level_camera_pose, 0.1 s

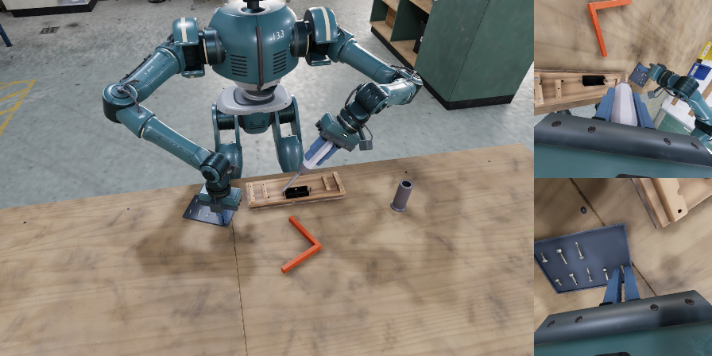R -145 804 644, 0 100 0, 97 0 -23, 7. L 114 603 684, -59 80 -9, -79 -60 -13, 29. Base. Camera 819, -1 70 71, 100 2 0
R464701411500600500597500477007 L529651421441580491421440487029 B500500500

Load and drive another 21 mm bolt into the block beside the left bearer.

R464702411500600500597500477000 L529651421440580491421440487000
